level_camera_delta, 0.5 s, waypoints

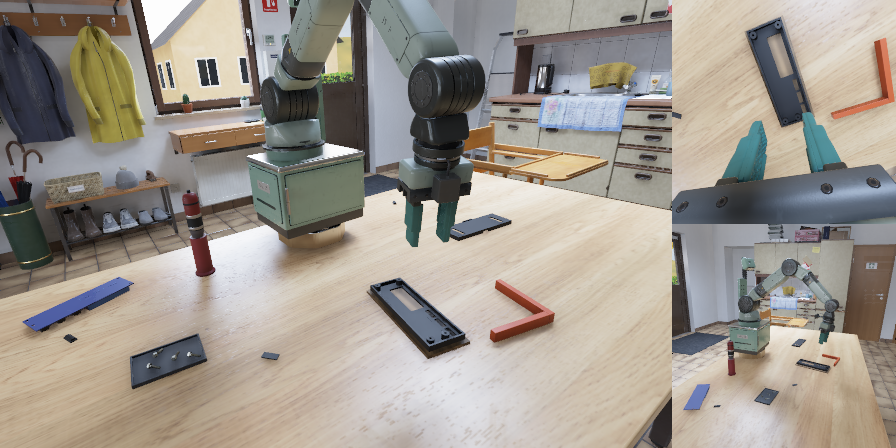R 131 244 545, -3 99 15, 98 0 22, 42. Camera 1195, -2 37 93, 100 6 0

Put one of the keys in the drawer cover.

R323581460515538501500
